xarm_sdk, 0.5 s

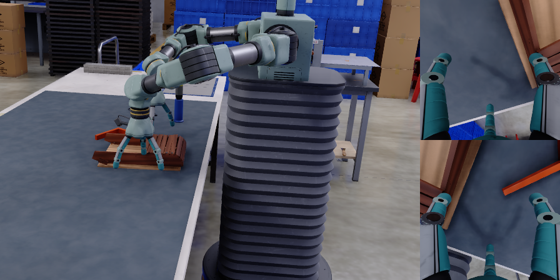R 501 -40 63, 1 0 -100, 7 -100 0, 142, tips 0 -82 147, 71 41 146, -71 41 147. L 473 338 63, -1 0 -100, 7 -100 0, 142, tips 0 83 146, 71 -41 147, -71 -41 146. Base. Camera 165 1772 652, 6 -94 -33, -100 -8 5
right.set_servo_cartesian([500.9, -39.9, 63.3, 179.8, -0.4, 3.8])
right.set_gripper_position(850)
right.move_thumb(0.0, -82.0, 146.7)
right.move_index(71.5, 41.2, 146.2)
right.move_middle(-71.3, 41.4, 146.6)
left.set_servo_cartesian([473.0, 338.0, 62.8, 179.8, 0.5, 4.1])
left.set_gripper_position(850)
left.move_thumb(0.0, 82.5, 146.4)
left.move_index(71.0, -40.9, 146.8)
left.move_middle(-71.1, -40.9, 146.3)
base.move(0.0, 0.0, 0.0)

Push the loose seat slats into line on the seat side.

right.set_servo_cartesian([500.6, -43.6, 63.3, 179.9, -0.4, 3.9])
right.move_thumb(0.0, -85.9, 145.1)
right.move_index(71.3, 41.2, 146.3)
right.move_middle(-70.9, 41.4, 146.7)
left.set_servo_cartesian([473.0, 344.0, 62.7, 179.9, 0.5, 4.1])
left.move_thumb(0.0, 86.5, 144.7)
left.move_index(70.9, -40.7, 146.9)
left.move_middle(-70.6, -40.9, 146.7)
base.move(0.0, 0.2, 0.0)
